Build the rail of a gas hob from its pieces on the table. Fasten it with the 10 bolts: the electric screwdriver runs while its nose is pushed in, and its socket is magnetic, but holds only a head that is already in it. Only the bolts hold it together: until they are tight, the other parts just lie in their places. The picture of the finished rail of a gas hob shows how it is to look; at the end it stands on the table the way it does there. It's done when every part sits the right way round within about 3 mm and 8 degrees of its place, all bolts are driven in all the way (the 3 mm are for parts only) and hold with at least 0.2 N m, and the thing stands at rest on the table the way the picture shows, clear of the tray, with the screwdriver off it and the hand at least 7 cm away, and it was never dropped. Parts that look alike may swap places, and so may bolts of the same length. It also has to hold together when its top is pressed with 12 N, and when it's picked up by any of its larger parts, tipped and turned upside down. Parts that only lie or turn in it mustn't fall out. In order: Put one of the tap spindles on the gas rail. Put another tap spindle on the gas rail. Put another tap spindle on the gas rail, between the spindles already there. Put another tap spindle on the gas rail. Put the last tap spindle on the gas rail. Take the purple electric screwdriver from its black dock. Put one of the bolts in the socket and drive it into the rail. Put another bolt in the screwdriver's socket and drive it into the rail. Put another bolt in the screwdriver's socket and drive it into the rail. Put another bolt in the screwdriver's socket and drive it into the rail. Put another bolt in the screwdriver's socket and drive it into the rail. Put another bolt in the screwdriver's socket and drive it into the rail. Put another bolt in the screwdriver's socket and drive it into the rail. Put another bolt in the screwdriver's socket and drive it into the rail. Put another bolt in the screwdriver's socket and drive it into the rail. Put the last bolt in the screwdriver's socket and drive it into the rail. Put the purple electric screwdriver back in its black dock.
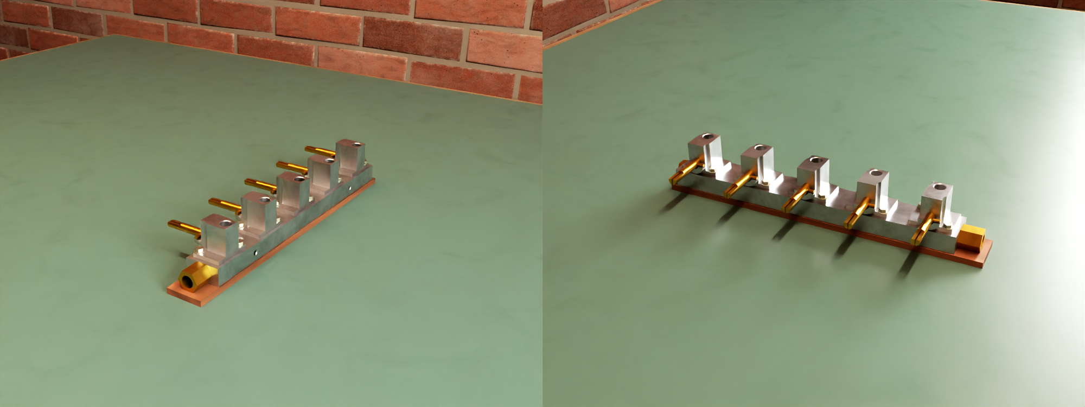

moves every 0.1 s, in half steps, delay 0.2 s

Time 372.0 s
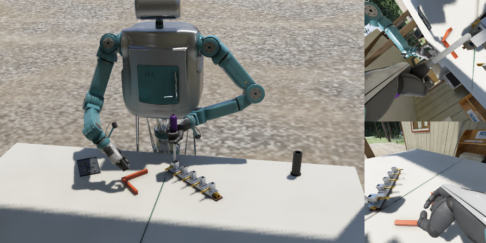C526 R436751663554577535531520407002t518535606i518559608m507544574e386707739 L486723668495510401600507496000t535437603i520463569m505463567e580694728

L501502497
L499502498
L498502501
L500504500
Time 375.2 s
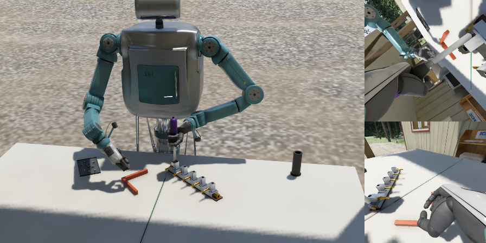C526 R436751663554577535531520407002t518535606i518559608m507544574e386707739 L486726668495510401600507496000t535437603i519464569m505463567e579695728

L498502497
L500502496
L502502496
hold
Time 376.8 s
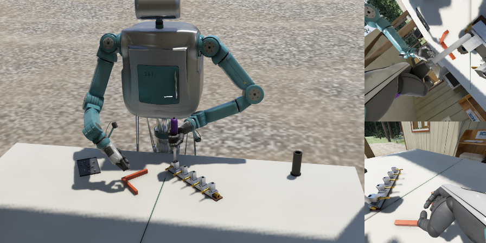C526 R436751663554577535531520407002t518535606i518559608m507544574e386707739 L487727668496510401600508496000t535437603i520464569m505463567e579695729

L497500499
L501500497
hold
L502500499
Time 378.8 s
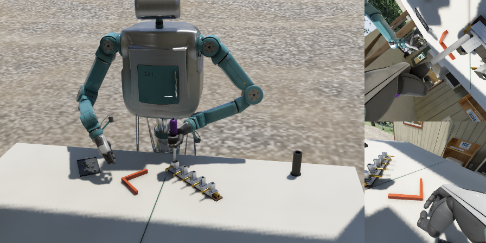C526 R416753678537591518517512402002t518535606i518559608m507544574e374707761 L486728668496509401600508497000t535437603i519464569m505463567e578696729

R431512552487510526500
R429512553488512528500 Li503492489
R429512553489512525500e502478578
R432512554489510525500
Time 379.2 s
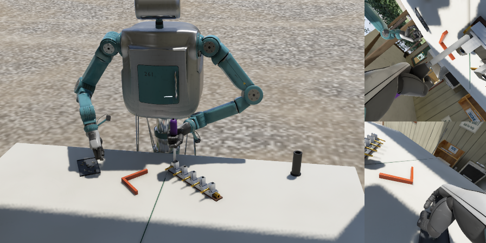C526 R400756689520598506506505400002t518535606i518559608m507544574e368702778 L486728668496510401600508497000t535437603i519464569m505463567e578696729

R439510550491510524500
R456508535494508517500 L500508500
R474506520497504511500 L502510499
R489502509499502505500
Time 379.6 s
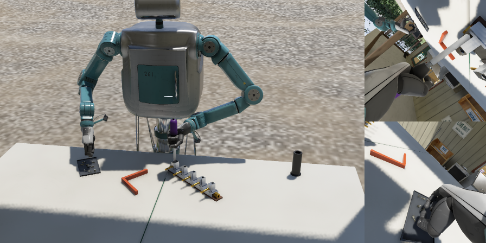C526 R385758700503600497498498400002t518535606i518559608m507544574e369697794 L486728668496510401600508497000t535437603i520464569m505463567e578696729

R497500502 L500508500
L500508500
hold
L500508500
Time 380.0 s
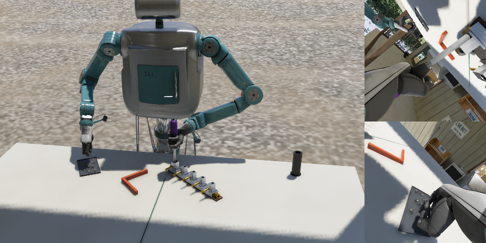C526 R383759701499600496497496400002t518535606i518559608m507544574e370696798 L486728668496510401600508497000t535437603i520464569m505463567e578696729

hold
L500510500
hold
hold
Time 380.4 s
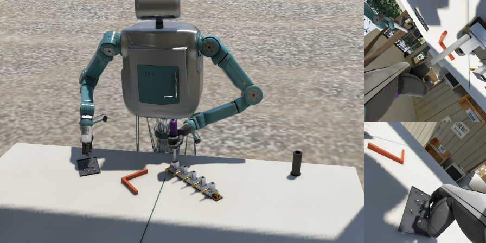C526 R383759701499600496497496400002t518535606i518559608m507544574e370696797 L486729668496510401600508497000t535437603i520464569m505463567e578696729

hold
hold
L501508502
hold
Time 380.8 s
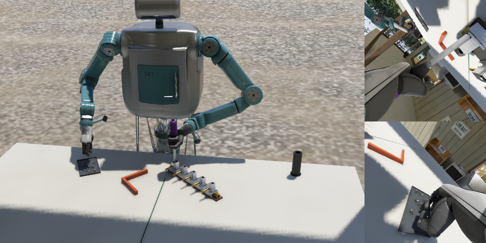C526 R383759701499600496497496400002t518535606i518559608m507544574e370696797 L486729667496510401600508497000t535437603i520464569m505463567e578696729

L503508501
hold
hold
L500508500i502491489m501490491
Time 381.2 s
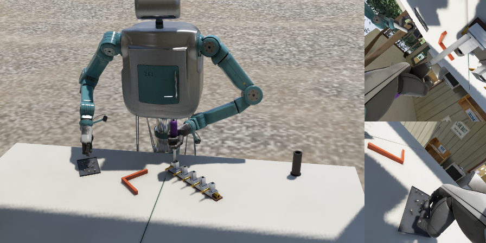C526 R383759701499600496497496400002t518535606i518559608m507544574e370696797 L486729668496510401600508497000t535437603i520464569m505463567e578696729

L500508500497502499500
hold
hold
hold
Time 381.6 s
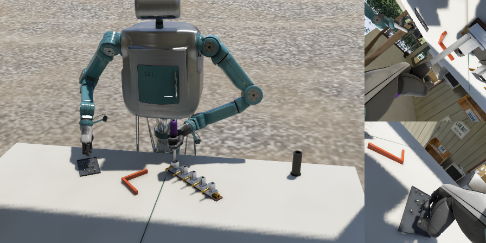C526 R383759701499600496497496400002t518535606i518559608m507544574e370696797 L486729668496510401600508497000t536437603i520464569m505463567e578696729

hold
hold
hold
hold
hold
hold
hold
hold
hold
Lm501490491
hold
hold
hold
Li502491489
hold
hold
hold
hold
hold
hold
hold
hold
hold
hold
hold
Lm501491490
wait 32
Li502492488
hold
hold
hold
hold
hold
hold
hold
Lm500491490
hold
hold
hold
hold
hold
Lm501491490
hold
hold
hold
hold
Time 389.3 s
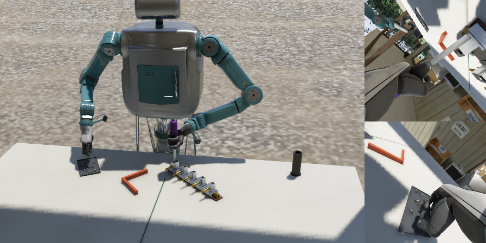C526 R383759701499600496497496400002t518535606i518559608m507544574e370696797 L486729668496510401600508496000t535437603i520464569m505463567e578696729

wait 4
R503508498 L501504502i503491489m502490490
R508520498 L501500502499500498500
R512532497500502500500 L501494502
R511538496 L500492500500500500500
R508534498 L500490500
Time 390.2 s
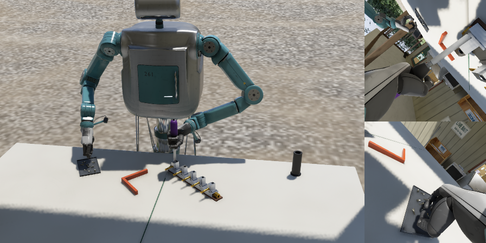C526 R384763701499600496497496400002t518535606i518559608m507544574e373698797 L486728668496511401600508496000t536437603i520463569m506463567e578695729

R504524500 L498484501m500490490
R502516503 L498484501
R501510502 Li502492488
R500508500
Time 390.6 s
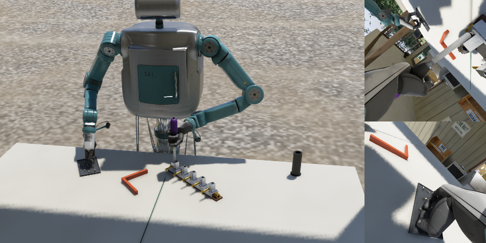C526 R386768701499600496496496400002t518535606i518559608m507544574e375700796 L486726668496510401600508496000t536437603i520463569m506463567e579695729

R500504500 Li501492488
hold
L498500501
hold
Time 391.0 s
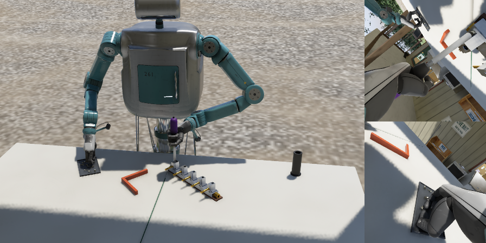C526 R386769701499600496496496400002t518535606i518559608m507544574e376700796 L486726668496510401600508496000t536437603i520464569m506463567e579695729

hold
hold
R500506500
R500514500
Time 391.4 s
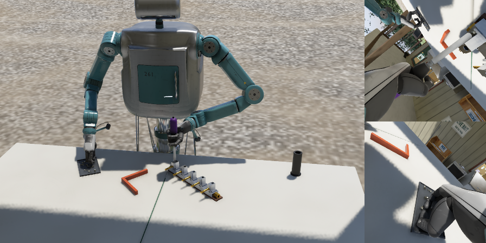C526 R386769701499600496496496400002t518535606i518559608m507544574e376700796 L486726668496510401600508496000t535437603i520464569m506463567e579695729

R500514500
hold
hold
hold
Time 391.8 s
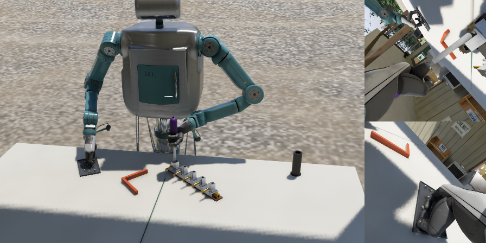C526 R386771701499600496496496400001t518535606i519559607m507544574e376701795 L486726668496510401600508496000t535437603i520464569m506463567e579695729

Rt500499501
R499504503t500501501i500499500
Rt500501500
R500504500t500503499i500497499m500500498
Rt501505498i501495498m500500497
Rm500500497
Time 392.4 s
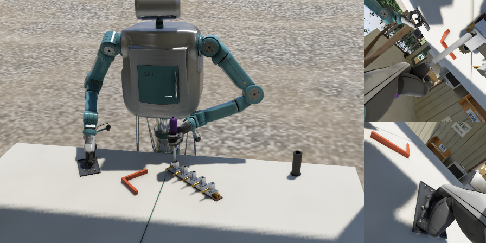C526 R386771701499600496496496400000t518536606i519558607m507544574e376701795 L486726668496510401600508496000t535437603i520464569m506463567e579695729

Rt500503499m500500497
Rt500503499i500498499m500500497
Ri500497499m500500497
R500504500m500500497
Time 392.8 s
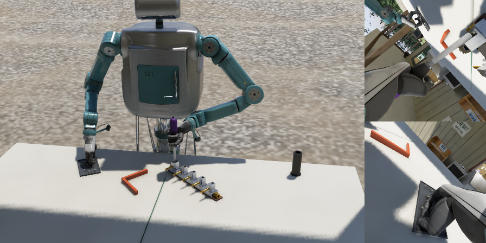C526 R386771701499600496496496400000t518539604i519555606m507544571e376701795 L486726668496510401600508496000t535437603i520464569m506463567e579695729

Rm500500497 Lm500490491
Rt500503499m500500497 Li502491489
R499504503m500500497
Rm500500497
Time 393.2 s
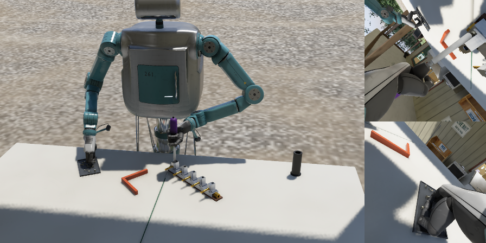C526 R386771700499600496496496400000t518540604i519554606m507544567e376701795 L486726668496510401600508496000t535437603i520464569m505463568e579695729

Rm500501498
hold
Rm500501499
Ri501497499
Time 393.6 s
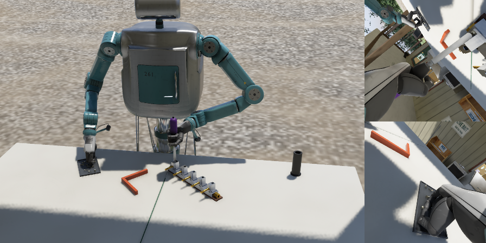C526 R386771701499600496496496400000t518540604i519555606m507545563e376701795 L486726668496510401600508496000t535437603i520463569m505463568e579695729

Lm501491490
hold
hold
hold
hold
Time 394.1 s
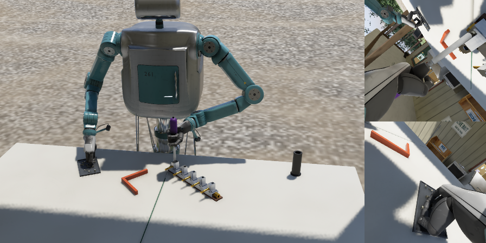C526 R386771701499600496496496400000t518540604i520555606m507545563e376701795 L486726668496510401600508496000t535437603i520463569m506463568e579695729

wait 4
Rt500503499 Li503492488
hold
hold
Li502492488
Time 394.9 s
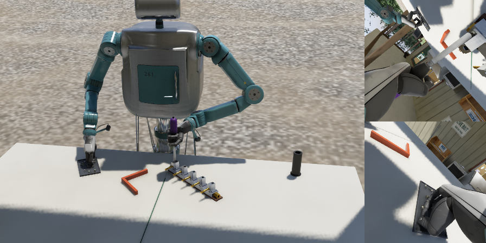C526 R386771701499600496496496400000t518540604i520555606m507545563e376701795 L486726668496510401600508496000t535437603i520463569m506463568e579695729

hold
Lm500491489
hold
hold
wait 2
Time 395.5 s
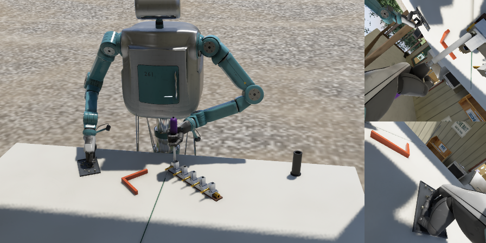C526 R386771701499600496496496400000t518540604i520555606m507545563e376701795 L486726668496510401600508496000t536437603i520464569m505463567e579695729

hold
hold
Li501492488m500490490
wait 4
Lm501490491
hold
hold
hold
Li502491489
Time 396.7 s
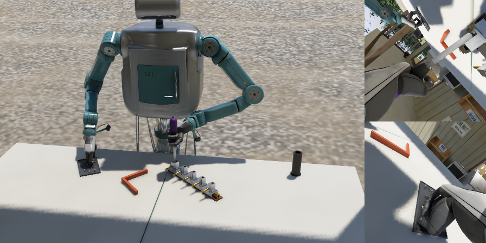C526 R386771701499600496496496400000t518540604i520555606m507545563e376701795 L486726668496510401600508496000t535437603i519464569m505463567e579695729

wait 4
Li503492488m501491490
hold
Rt501503499
R500502500 L500494500
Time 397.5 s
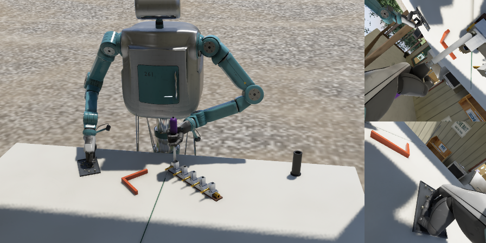C526 R386771701499600496496496400000t518540604i520555606m507545563e376701795 L486726668496510401600508496000t535437603i520464569m506463567e579695729

R498498501 L502486499
R499488503i500496499 L501476497503498501500
R500476500 L496468493505498504500i502492488
R506468494501500497500 L490470487511494510500
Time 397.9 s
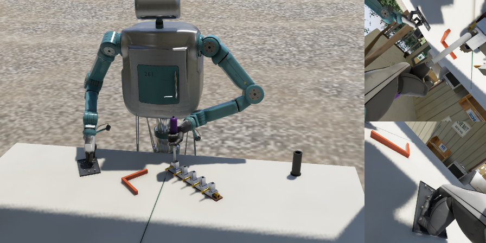C526 R385771701499600496496496400000t519540605i520555606m507545563e376701795 L486725668496510401600508496000t536437603i520464569m506463567e579695729

R516464484502502492500t500504498 L488486479517486518500
R533468469503502485500i501496498 L486502471525480527500
R553476455503502477500 L482516466528478532500
R566484447503504473500 L482526462528474537500i501492488
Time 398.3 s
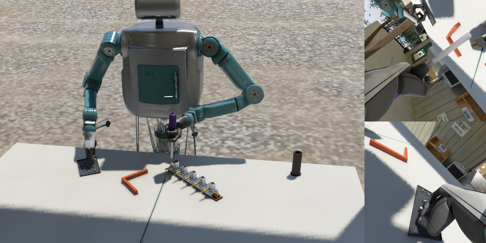C526 R387764699502600497496497400000t519540605i519554607m507545563e374700795 L485720665500517401599515503000t536437603i520464569m506463567e578696728

R572488444504504472500 L484530461529472541500e448534498
R570488445506504471500 L484530461527472542500
R566488447507504473500 L482528462526474540500
R564488446507504473500 L482528462523474540500
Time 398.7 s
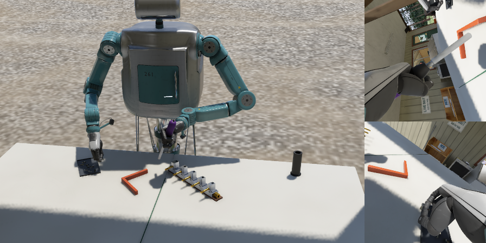C526 R401760689520598499493501400000t518540605i520554607m507545563e377706785 L482726657511538408589538526000t535437603i520464569m506463567e567703728

R564488444507504473500 L484526461519472540500
R566490443507504473500 L485526462516474539500
R568492446509504472500 L485522467515476538500
R566492447509504472500 L489516474511480531500
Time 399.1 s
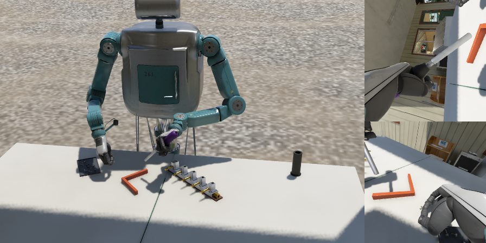C526 R416757677540592504491508401000t518540605i520554607m507545563e383711771 L478733648514556419566556550000t535437603i520464569m506463567e555709728

R564488446510504473500 L491510484507488519500e474506495
R555484456507502480500 L495506491503494510500
R546482471505502488500 L497502495503496505500
R533484485e509498481
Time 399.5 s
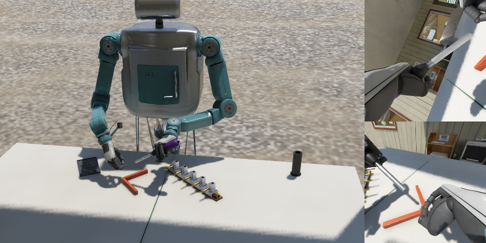C526 R431755665558581509491517402000t518540605i520554607m507545563e391713757 L476737643512566425545564563000t535437603i520464569m506463567e546712729

R521490492501500497500 Lm500491490
R511496496e493498492
R510500497 L500500500i502492488
R505498497
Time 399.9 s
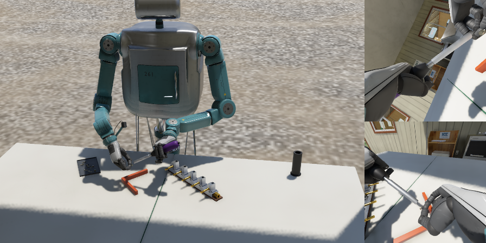C526 R439752661563577510491520402000t518540605i520554607m507545563e394713752 L475738642512567426542564565000t535437603i520464569m506463567e545712728

L500498500501500502500
hold
R500500500
hold
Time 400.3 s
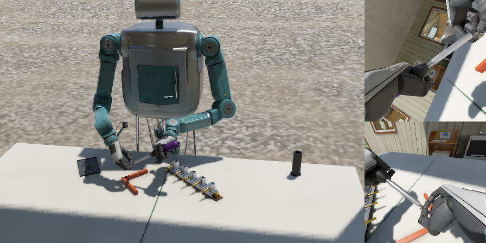C526 R440752660563577510491520402000t518540605i520554607m507545563e394713751 L475738642512567426542564564000t535437603i520464569m505463567e545713728

hold
Ri500495497
Rt501509496i501491495m500499501
Rt502514492i503487491
hold
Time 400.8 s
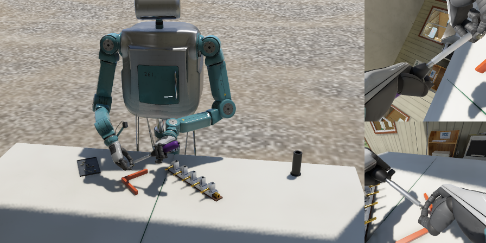C526 R440752660563577510491520402000t518540605i519554607m507545563e394713751 L475738642511567426542564565000t535437603i520464569m505463567e545713728

Rt502515491i503486491
Rm500501500
Li503491489
Ri503486490
